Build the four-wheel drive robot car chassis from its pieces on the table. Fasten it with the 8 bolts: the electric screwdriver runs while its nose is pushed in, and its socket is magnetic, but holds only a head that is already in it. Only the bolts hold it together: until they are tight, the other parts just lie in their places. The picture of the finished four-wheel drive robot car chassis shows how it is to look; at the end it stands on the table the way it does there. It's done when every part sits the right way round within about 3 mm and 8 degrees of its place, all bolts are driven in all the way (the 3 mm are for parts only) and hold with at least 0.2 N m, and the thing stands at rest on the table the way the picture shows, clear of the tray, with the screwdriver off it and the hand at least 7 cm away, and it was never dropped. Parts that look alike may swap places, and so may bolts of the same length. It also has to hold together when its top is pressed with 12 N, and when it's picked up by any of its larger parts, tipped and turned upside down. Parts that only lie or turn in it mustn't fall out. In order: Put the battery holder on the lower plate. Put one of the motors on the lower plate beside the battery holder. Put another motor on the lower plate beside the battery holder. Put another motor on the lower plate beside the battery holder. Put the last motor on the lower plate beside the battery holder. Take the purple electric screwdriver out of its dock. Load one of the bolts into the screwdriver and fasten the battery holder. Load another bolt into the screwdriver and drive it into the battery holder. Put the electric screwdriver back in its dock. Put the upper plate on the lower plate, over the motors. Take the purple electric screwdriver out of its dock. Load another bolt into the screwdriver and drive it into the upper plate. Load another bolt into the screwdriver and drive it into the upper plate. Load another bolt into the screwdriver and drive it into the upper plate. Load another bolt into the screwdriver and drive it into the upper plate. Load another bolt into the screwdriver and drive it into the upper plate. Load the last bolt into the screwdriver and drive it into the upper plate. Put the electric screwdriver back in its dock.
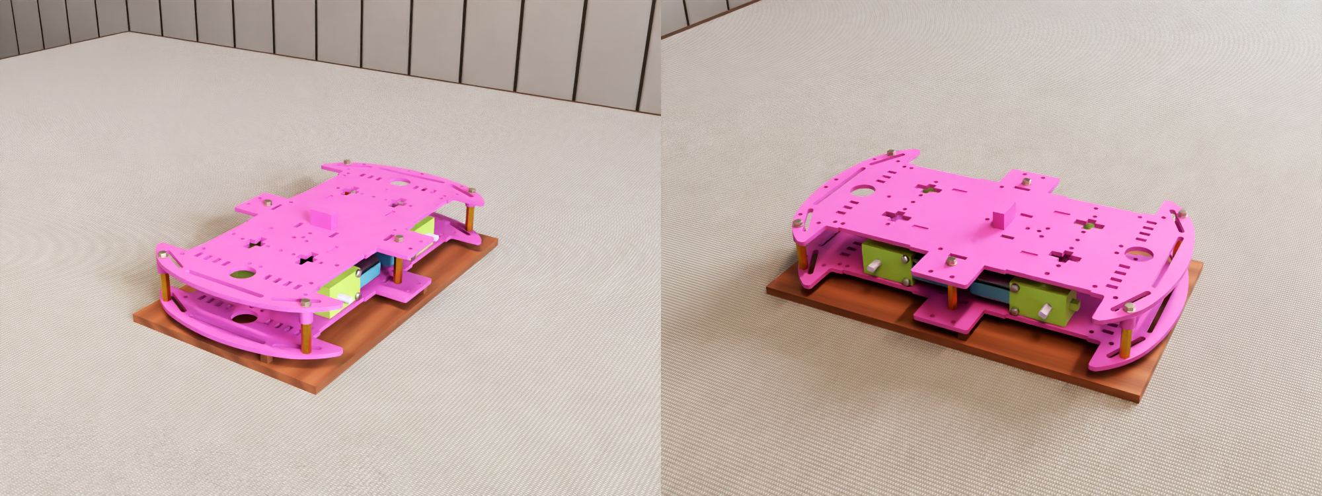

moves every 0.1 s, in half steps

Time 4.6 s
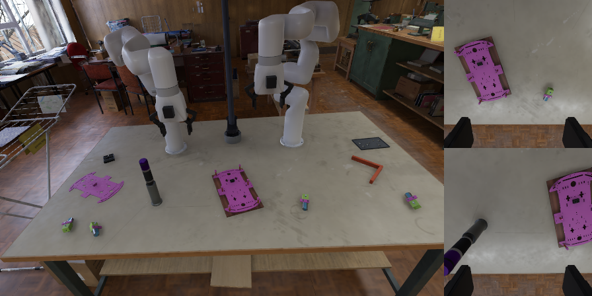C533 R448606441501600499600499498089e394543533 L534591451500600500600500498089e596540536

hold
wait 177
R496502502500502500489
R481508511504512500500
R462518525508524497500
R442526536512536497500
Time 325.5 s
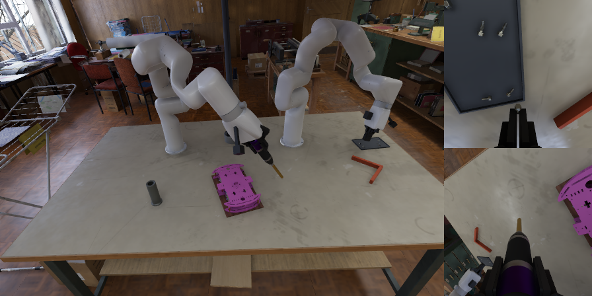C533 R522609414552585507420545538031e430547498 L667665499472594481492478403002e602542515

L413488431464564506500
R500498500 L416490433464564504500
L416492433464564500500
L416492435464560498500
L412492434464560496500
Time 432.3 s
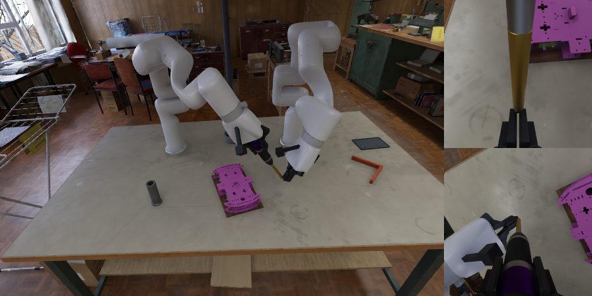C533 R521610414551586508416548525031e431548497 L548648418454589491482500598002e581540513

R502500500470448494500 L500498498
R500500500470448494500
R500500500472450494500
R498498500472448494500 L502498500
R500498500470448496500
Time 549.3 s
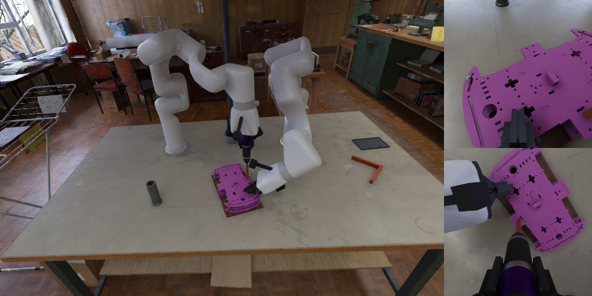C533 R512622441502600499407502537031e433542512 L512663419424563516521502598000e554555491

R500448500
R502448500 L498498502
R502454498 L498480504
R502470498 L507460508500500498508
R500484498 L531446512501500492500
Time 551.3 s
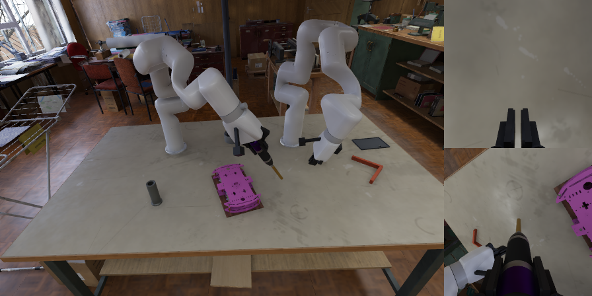C533 R521610413550586507419544539031e432548498 L588659453477593528523477595006e596540522

L601502542499506478500
L603502541499506478500
L599504542497506480500
L601504542495506480500
L599506544495506480500
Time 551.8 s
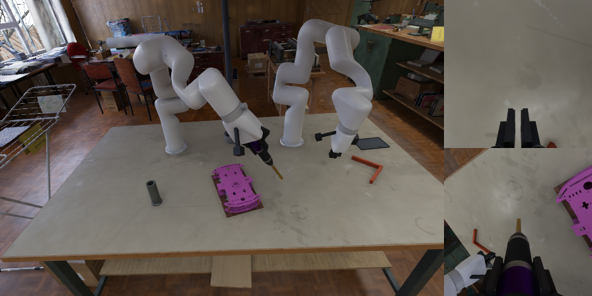C533 R521610413550586507419544539031e432548498 L614660464494597525524477594006e603542536

L597504542495506480500e505512550
L597506544495506482500
L599506544493506482500
L597506546491506483500
L599502546491504481500
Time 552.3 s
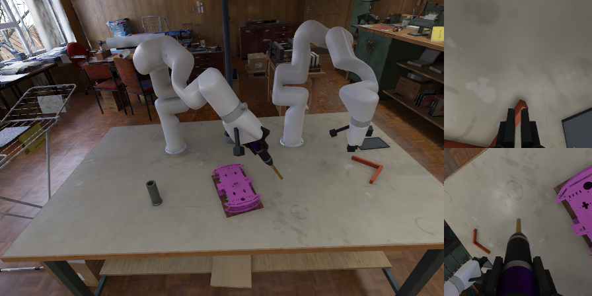C533 R521610413550586507419544539031e432547498 L639661476510598518525480595006e602545548

L595504542489504483500
L597506542487504485500
L595508546487504485500e489506521
R500498500500500498500 L595508548487504485500
L597508548485502487500
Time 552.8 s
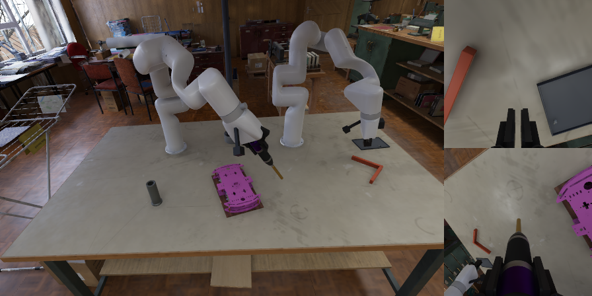C533 R521610413551586507419545539031e432547498 L664663487523597506526488596006e600546554

L599504542483502487500
L601504544483502485500e518506503
L599508546483504487500
L587514540483504489500
L570524534487502489500
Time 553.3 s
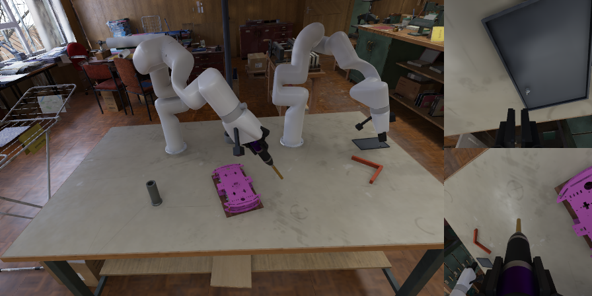C533 R521610413551586507419545539031e432547498 L688666498532594491528499596006e606549556

L537536518
L512534507
L502518504
hold
hold
hold
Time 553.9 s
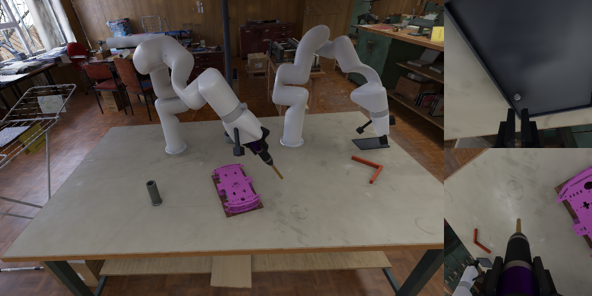C533 R521610413551586507419545539031e432547498 L691671499534593490528500596006e613553558

hold
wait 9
L500502500500498504504
L496504500503496514500
L494504500505494520500
L492508503505494520500
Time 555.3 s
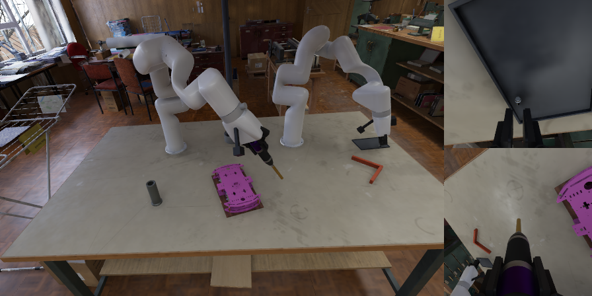C533 R521610413551586507419545539031e432547498 L690672499527596493526500597010e614554559

L494510502505496516500
L496510504
L500508504
L501506510
L501500510
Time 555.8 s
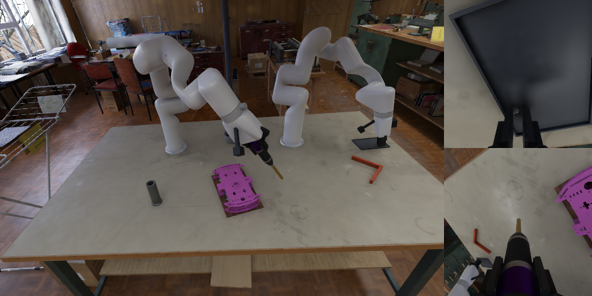C533 R521610413551586507419545539031e432547498 L690674501520598495524500597010e616556561

L499494508
L502488504500500500503
L510488497500500500503
L514490497500500500503
L508494495500500500496
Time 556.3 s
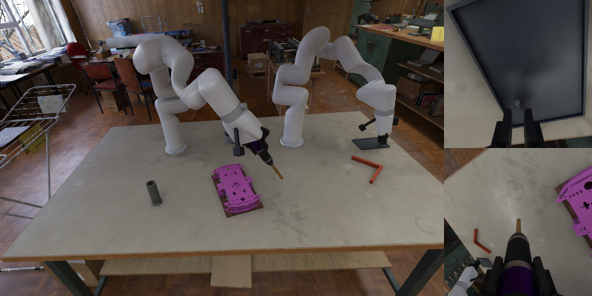C533 R521610413551586507419545539031e432547498 L691672501520598495524500597013e615555561

hold
hold
hold
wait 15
L500502502500498500500
L502506502500488500500
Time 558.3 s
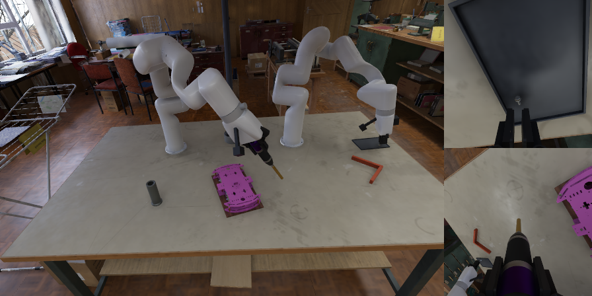C533 R521610413551586507419545539031e432547498 L692672501520598495523500597008e615555561

L502508502500476500500
L504510502500472500500
L502512504500474500500
L502508502500486500500
L500506500
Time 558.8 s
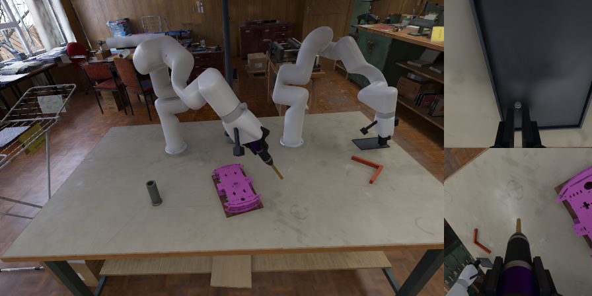C533 R521610413551586507419545539031e432547498 L692674502521598499504500600008e617555558

L500504502500498500500
L500504500e504498494
L502502498
L502504500
hold
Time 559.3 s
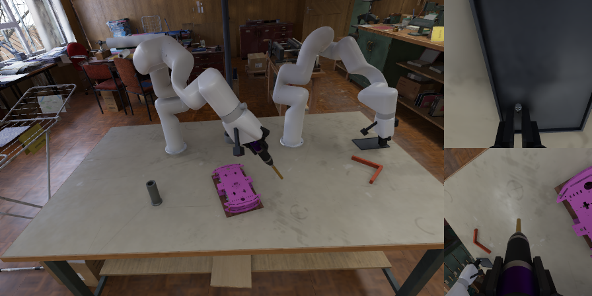C533 R521610413551586507419545539031e432547498 L692675502521598499503500600008e618555557

hold
L502502500500500500495
hold
hold
L500502500500500500493
hold
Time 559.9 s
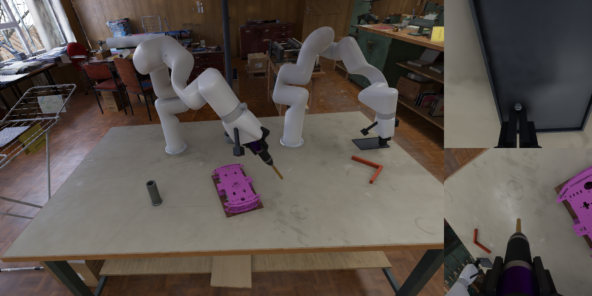C533 R521610413551586507419545539031e432547498 L693675502521598499503500600002e618555557

hold
L498500500
L498492500
L500484500
L502478500
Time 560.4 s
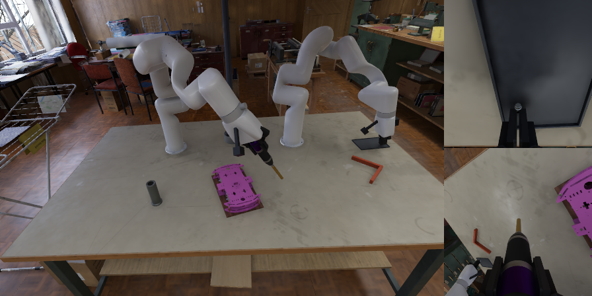C533 R521610413551586507419545539031e432547498 L693673502521598499503500600002e617554557

L500480500
L500488500
hold
hold
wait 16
L498494498
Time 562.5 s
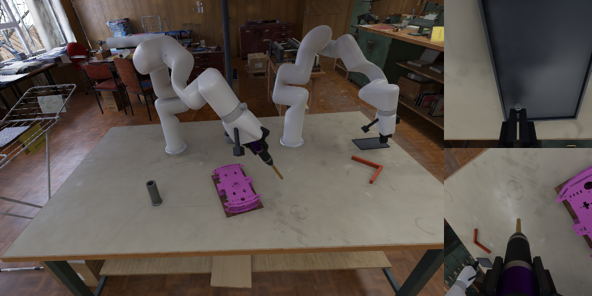C533 R521610413551586507419545539031e432547498 L692671502521598499503500600002e615553557

L492476497502500500500
L477466487508500499500
L450472469516496499500
L427486453524494498500
L418490447530494496500
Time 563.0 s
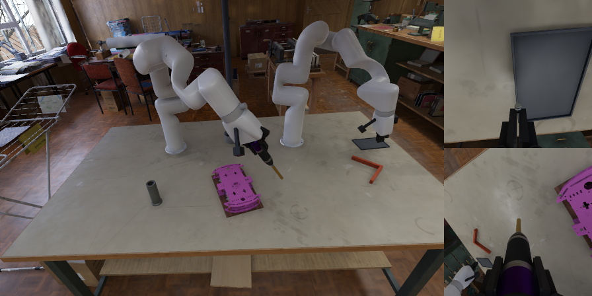C533 R521610413551586507419545539031e432547498 L683665496522597510501490599002e607546547

L413490450530494496500
L408490448528494498500
L411492452526492500500
L410490448522492503500
L410490446518492503500
